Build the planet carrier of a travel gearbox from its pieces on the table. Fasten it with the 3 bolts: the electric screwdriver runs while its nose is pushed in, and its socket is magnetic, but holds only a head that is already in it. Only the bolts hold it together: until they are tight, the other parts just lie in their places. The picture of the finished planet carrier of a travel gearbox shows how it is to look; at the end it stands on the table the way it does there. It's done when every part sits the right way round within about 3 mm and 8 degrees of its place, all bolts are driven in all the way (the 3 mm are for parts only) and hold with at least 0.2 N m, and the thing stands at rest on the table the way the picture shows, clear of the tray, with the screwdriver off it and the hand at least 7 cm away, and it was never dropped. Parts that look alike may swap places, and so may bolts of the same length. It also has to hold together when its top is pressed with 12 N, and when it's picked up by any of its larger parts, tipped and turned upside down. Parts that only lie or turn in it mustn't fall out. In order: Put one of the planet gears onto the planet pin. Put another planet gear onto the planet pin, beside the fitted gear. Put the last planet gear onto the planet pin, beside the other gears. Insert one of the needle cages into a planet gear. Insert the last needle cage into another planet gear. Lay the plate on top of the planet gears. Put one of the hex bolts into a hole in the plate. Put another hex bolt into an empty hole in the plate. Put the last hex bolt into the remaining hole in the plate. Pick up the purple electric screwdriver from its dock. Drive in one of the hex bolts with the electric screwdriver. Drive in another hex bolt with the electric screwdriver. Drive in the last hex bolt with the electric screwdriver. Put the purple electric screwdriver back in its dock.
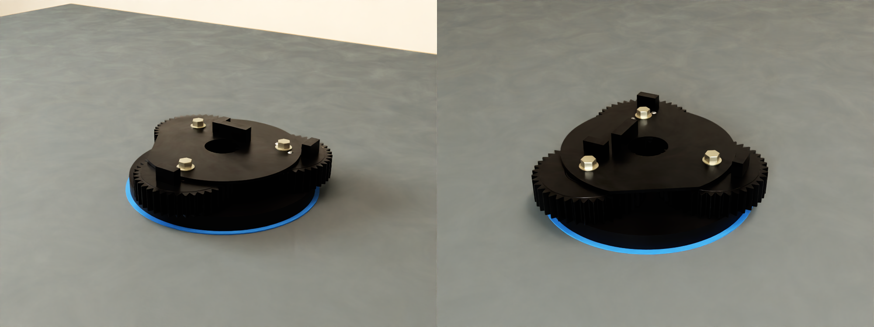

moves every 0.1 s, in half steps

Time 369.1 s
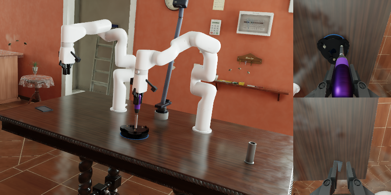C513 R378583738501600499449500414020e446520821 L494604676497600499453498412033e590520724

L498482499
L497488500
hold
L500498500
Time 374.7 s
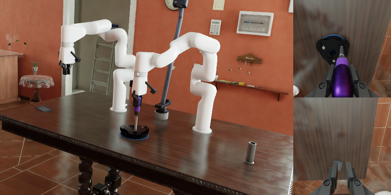C513 R378582738501600499449500414020e446520821 L495609676497600499453498412033e589520723

L497514503502500501500
L498514499
L501514498
L504516498
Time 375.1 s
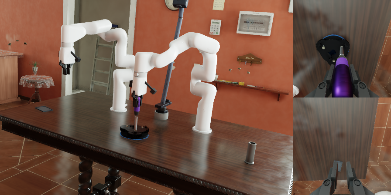C513 R378582738501600499449500414020e446520821 L494609676498600500453499412033e588520723

L507516498
L509516502
L507516504
L504516508
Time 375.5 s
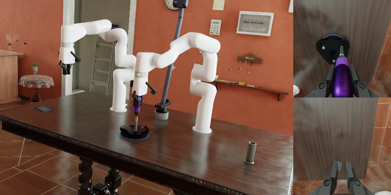C513 R378582738501600499449500414020e446520821 L495609676496600500453498412033e590520723

L501516506
L499518504
L500518500
hold
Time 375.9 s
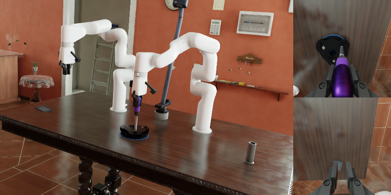C513 R378582738501600499449500414020e446520821 L494609676497600500453498412033e589520723

L502518501
hold
L502516501
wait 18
L502512501
L502504501
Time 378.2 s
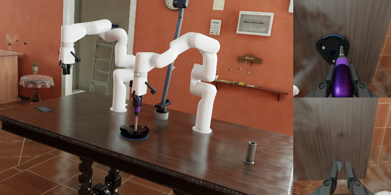C513 R378582738501600499449500414020e446520821 L494609676498600500453499412033e589520723

L502492501
L499482502
L499476502
L497466500
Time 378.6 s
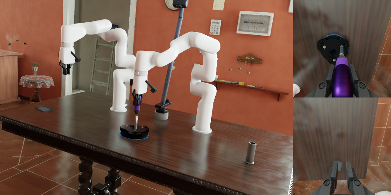C513 R378583738501600499449500414020e446520821 L494606676497600500453498412033e590520724

L500474500
L501488498
L500490497
hold
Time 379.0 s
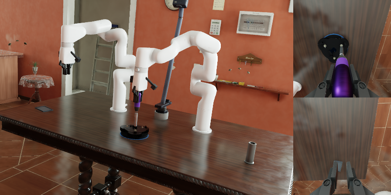C513 R378583738501600499449500414020e446520821 L494602676497600500453498412033e590520724

hold
hold
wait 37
L500504500
L500510500
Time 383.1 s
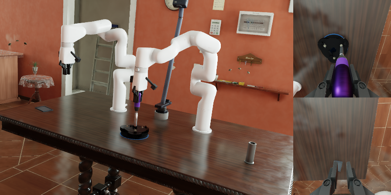C513 R378583738501600499449500414020e446520821 L494603676497600500453498412033e590520724

L502514501
L499512502
L499510502
L500512500
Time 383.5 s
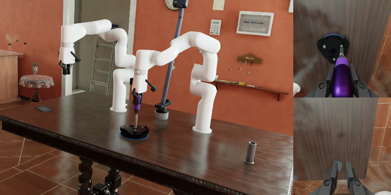C513 R378583738501600499449500414020e446520821 L494606676497600500453498412033e590520724

L500512500
L500512500
L500512500
L500512500
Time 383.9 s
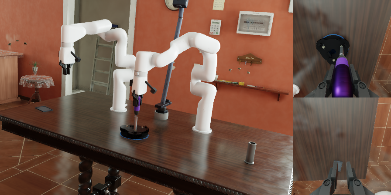C513 R378582738501600499449500414020e446520821 L494608676497600500453498412033e589520723

L502516504
L504514508
L501512506
L497514503
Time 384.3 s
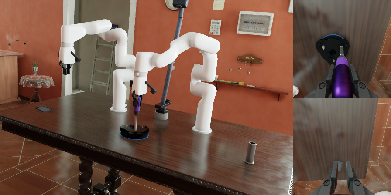C513 R378582738501600499449500414020e446520821 L494609677497600499453498412033e589520723

L498516499
L500514497
L504514495
L508516496
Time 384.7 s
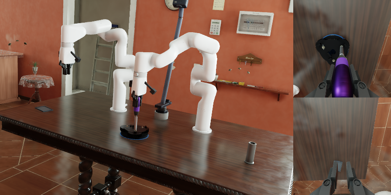C513 R378582738501600499449500414020e446520821 L494609676498600500453499412032e588521722

L512516502
L509516505
L506516508
L504518508
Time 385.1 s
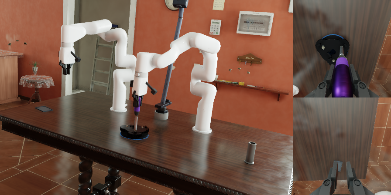C513 R378582738501600499449500414020e446520821 L495609676496600499453497412033e590520724

L502518504
L500518500
L501518498
hold
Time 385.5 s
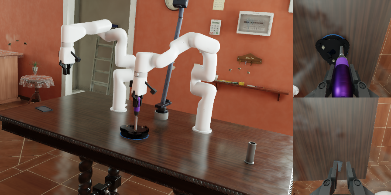C513 R378582738501600499449500414020e446520821 L494609676497600500453498412033e589520723

hold
hold
hold
hold
hold
hold
hold
L503516503
hold
hold
hold
hold
L504518501
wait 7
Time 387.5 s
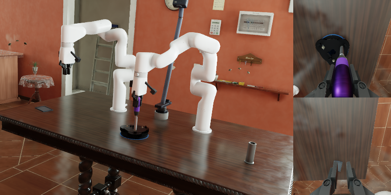C513 R378582738501600499449500414020e446520821 L494609676497600500453498412033e589520723

L503516503
L503508503
L503498503
L503486503
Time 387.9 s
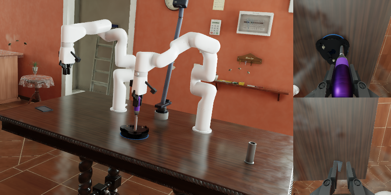C513 R378582738501600499449500414020e446520821 L494608676497600499453498412033e589520723

L502478501
L498468499
L497466497
L501480498
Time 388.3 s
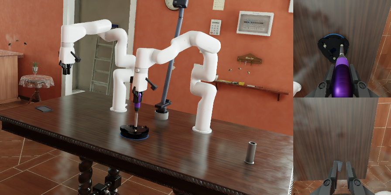C513 R378583738501600499449500414020e446520821 L494603676497600500453498412033e590520724

L500488497
hold
hold
hold
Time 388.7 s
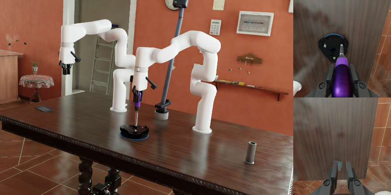C513 R378583738501600499449500414020e446520821 L494602676497600500453498412033e590520724

hold
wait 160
L500504500
L500510500
L502518501
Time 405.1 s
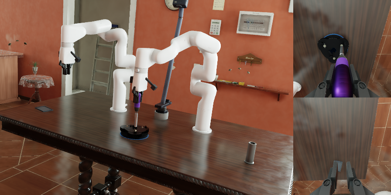C513 R378583738501600499449500414020e446520821 L494604676497600500453498412033e590520724

L503518500502500501500
L501514498
L500508497
L500504500
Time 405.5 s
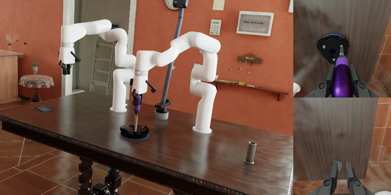C513 R378583738501600499449500414020e446520821 L495607676496600501453499412033e590520723

hold
L500498500
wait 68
L500502500
L499508502
L499514502
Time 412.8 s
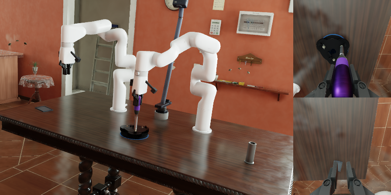C513 R378583738501600499449500414020e446520821 L495607676496600500453499412033e589520723

L500514500
L500514500
L502516501
hold
